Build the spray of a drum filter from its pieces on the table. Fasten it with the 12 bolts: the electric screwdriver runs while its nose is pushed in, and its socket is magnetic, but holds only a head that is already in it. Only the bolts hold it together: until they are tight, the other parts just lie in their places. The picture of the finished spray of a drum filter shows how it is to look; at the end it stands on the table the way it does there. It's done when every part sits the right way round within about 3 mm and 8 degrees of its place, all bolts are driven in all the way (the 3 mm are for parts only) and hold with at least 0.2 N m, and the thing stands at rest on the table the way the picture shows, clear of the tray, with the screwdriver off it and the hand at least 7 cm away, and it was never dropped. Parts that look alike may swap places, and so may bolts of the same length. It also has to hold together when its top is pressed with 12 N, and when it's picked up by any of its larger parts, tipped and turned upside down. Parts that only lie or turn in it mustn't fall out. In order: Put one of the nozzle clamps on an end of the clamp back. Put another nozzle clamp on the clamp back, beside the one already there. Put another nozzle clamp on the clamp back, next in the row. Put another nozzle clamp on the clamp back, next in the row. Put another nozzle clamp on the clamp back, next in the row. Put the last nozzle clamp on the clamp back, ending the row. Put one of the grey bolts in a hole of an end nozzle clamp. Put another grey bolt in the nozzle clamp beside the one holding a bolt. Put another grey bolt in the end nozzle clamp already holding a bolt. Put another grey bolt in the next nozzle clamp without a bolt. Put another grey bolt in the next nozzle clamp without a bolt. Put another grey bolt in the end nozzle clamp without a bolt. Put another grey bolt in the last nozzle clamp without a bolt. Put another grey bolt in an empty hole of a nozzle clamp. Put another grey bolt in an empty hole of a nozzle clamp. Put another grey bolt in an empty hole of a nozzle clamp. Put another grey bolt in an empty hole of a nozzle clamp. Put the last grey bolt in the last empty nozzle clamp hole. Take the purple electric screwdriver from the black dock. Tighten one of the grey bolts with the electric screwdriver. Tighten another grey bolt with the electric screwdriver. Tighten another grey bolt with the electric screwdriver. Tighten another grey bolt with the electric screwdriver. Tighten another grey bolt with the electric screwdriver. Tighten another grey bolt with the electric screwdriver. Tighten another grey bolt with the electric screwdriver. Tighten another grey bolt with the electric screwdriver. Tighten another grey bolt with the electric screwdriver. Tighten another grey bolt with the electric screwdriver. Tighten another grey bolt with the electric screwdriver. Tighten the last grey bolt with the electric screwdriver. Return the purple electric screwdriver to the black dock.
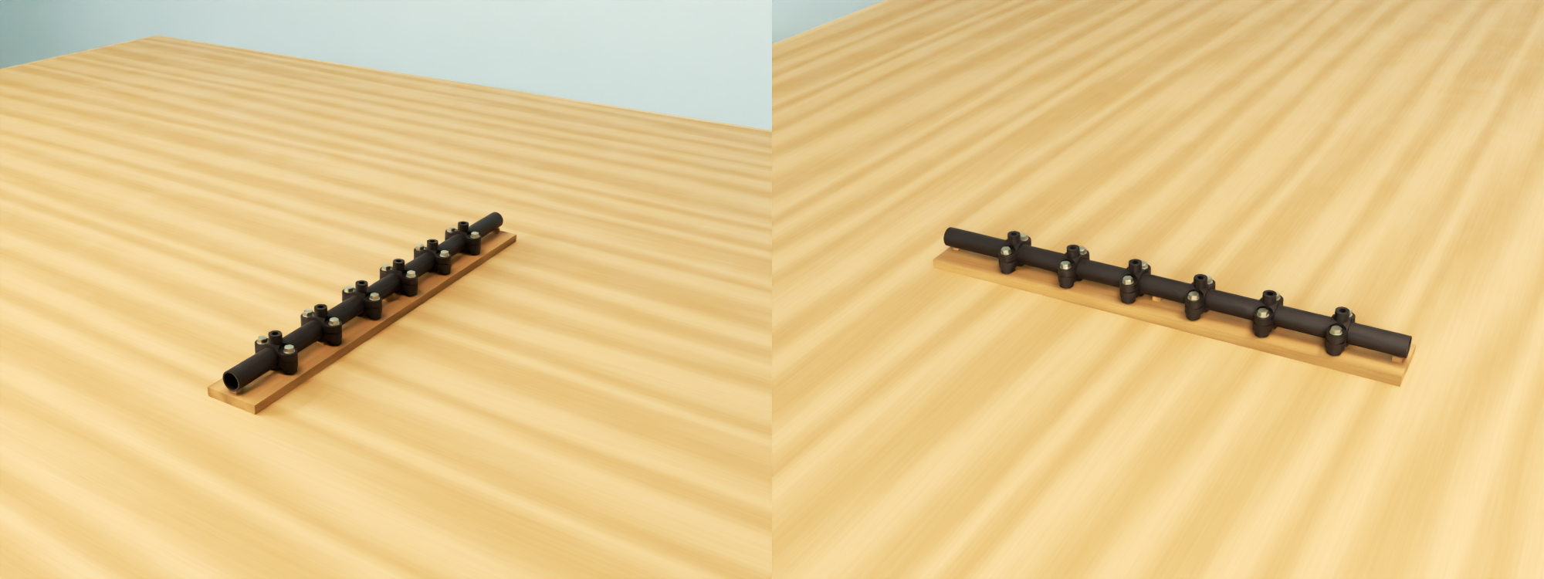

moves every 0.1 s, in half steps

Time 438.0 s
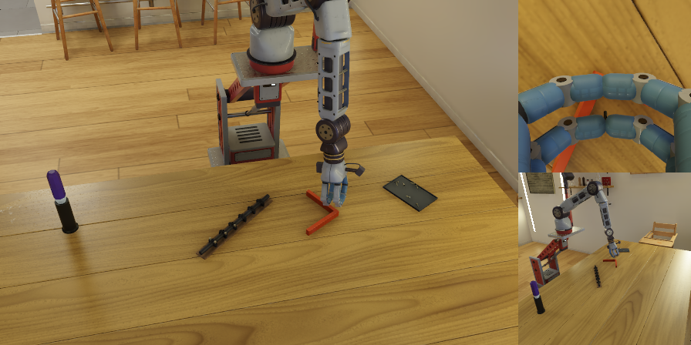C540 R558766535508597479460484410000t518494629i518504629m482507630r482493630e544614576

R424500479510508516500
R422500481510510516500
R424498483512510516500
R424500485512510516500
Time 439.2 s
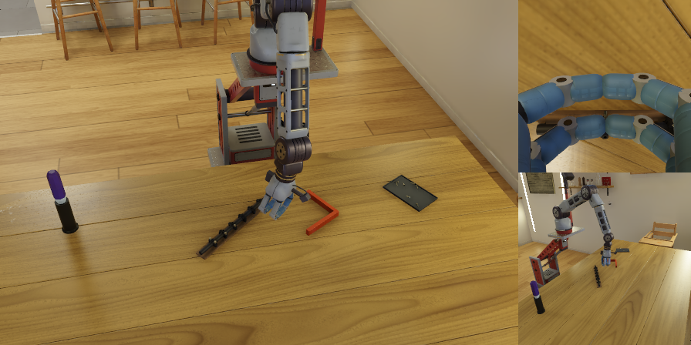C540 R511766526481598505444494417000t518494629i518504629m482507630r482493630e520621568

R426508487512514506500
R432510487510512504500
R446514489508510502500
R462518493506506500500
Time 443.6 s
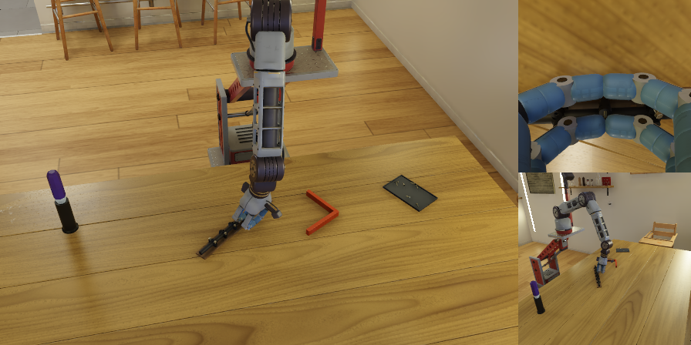C540 R495773524480597517435500424000t518494629i518504629m482507629r482493629e509632563

hold
hold
hold
hold
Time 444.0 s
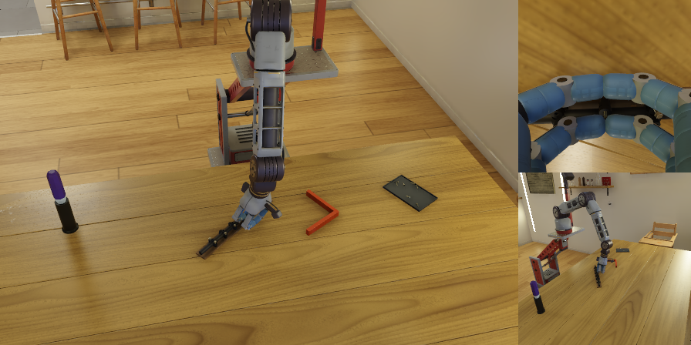C540 R495773524480597517435500424000t518494629i518504629m482507629r482493630e509632563

hold
hold
hold
R500500500500498500500
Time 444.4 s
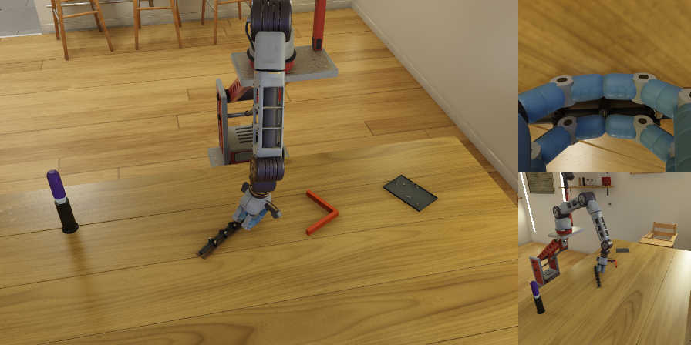C540 R495773524480597517435500424000t518494629i518504629m482507629r482493630e509632563

R502500500500494500500
R502500500500500500500
R500500500500508500500
R498500500500504500500
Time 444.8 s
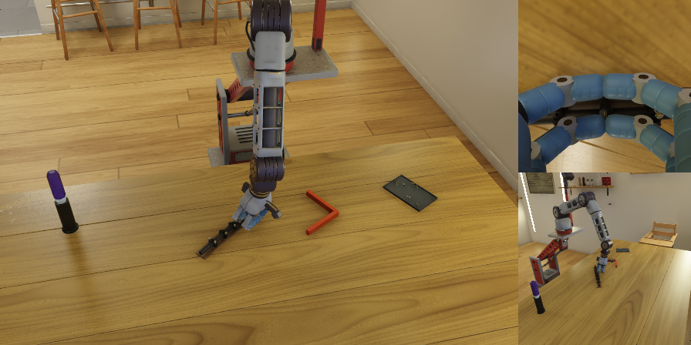C540 R495773525481597517434500425000t518494629i518504629m482507629r482493630e509632563

R500502500500494500500
R500502500500496500500
R500502500500506500500
R500500502500504500500
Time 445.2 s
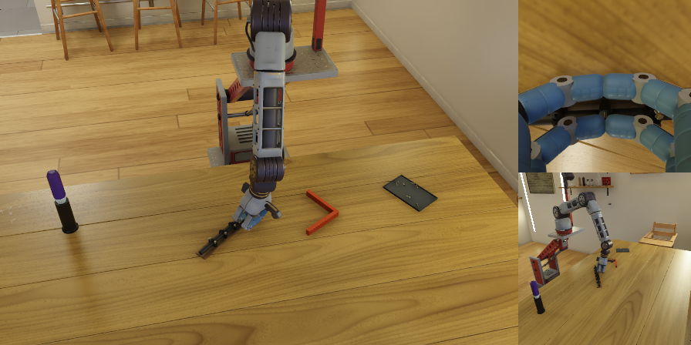C540 R495774525481597517434500425000t518494629i518504629m482507629r482493630e509632563

R500500502500496500500
hold
R500500500500500500500
R500502500t500512491m500479484
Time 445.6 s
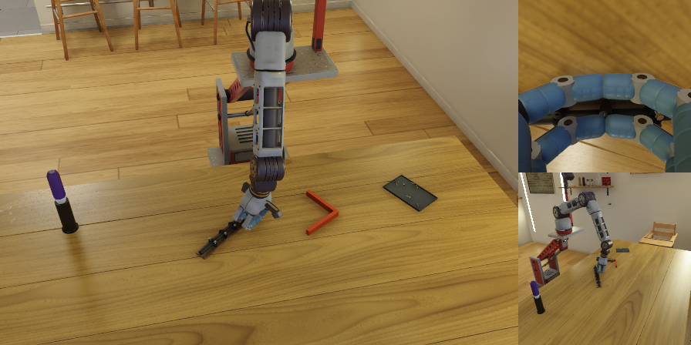C540 R495774525480597517435500424000t518495629i518504629m482507629r482493629e509632563

hold
hold
hold
hold
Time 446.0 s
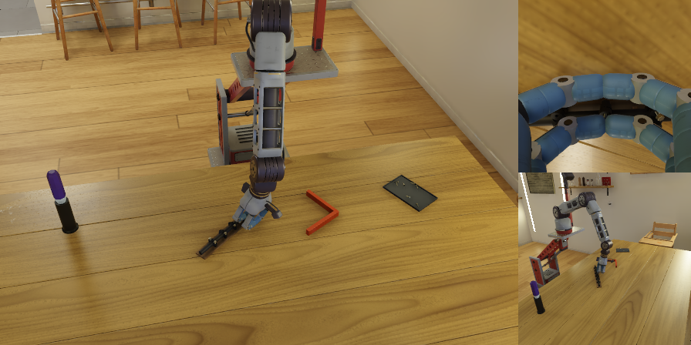C540 R495774525480597517435500424000t518495629i518504629m482507629r482493629e509632563

R500502500
hold
hold
hold
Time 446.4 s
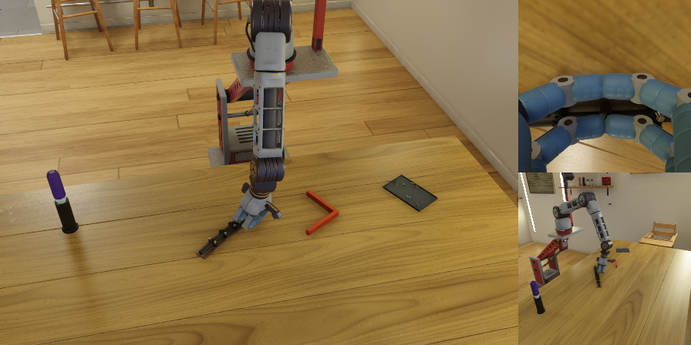C540 R495774525480597517435500424000t518495629i518504629m482507629r482493629e509632563

hold
hold
hold
hold
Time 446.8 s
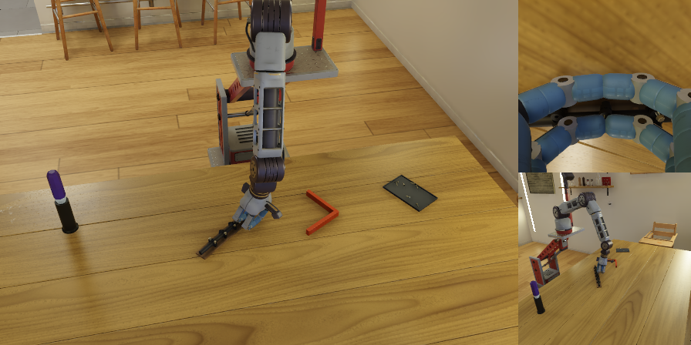C540 R495774525480597517435500424000t518495629i518504629m482507629r482493629e509632563

hold
hold
hold
hold
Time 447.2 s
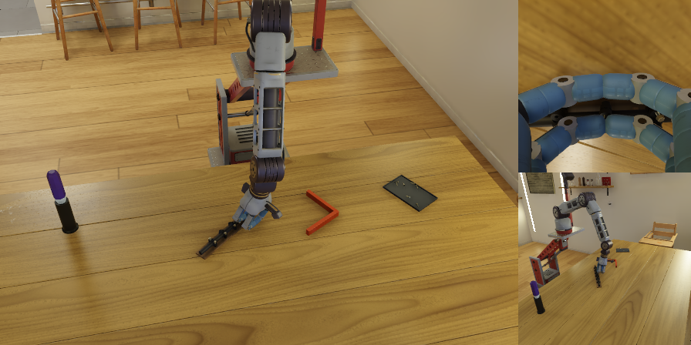C540 R495774525480597517435500424000t518495629i518504629m482507629r482493629e509632563

hold
hold
hold
hold
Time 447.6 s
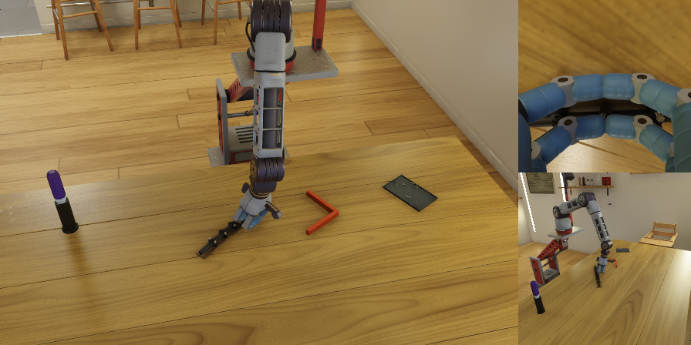C540 R495774525480597517435500424000t518495629i518504629m482507629r482493629e509632563

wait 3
Rt500509493i500485489m500483488r500517488
Rt500502498i500496496m500493496r500507496
Rt500496501i500505501m500502500r500498500
Rt500495502i500506502m500503501r500496501
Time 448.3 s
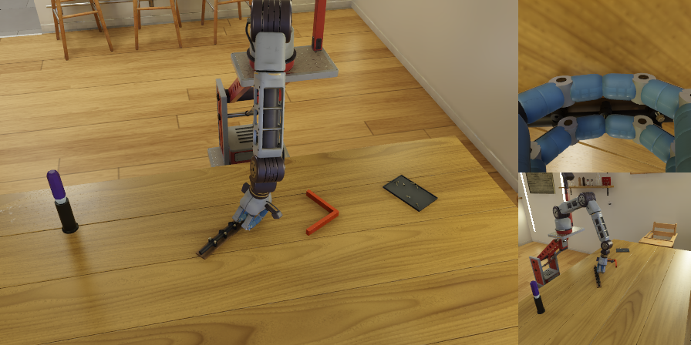C540 R495774525480597517435500424000t518493629i518506629m482507629r482493629e509632563

Rm500504501
Ri500503501
Rt500497500i500504500m500503500r500497500
Rt500498500i500503500m500502500r500498500
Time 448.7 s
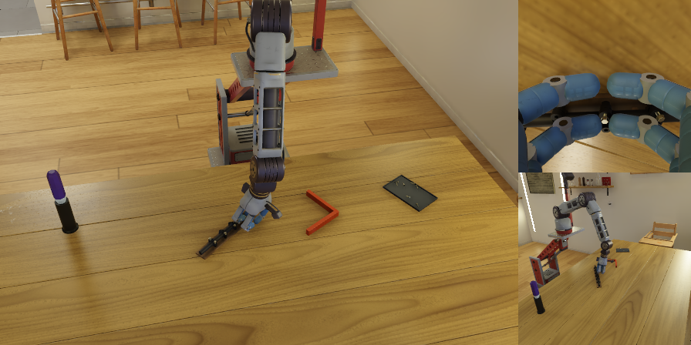C540 R495774525480597517435500424005t518489631i518511630m482511630r482489630e509632563

hold
Rt500499500r500499500
Rt500498500i500502500m500502500r500498500
hold
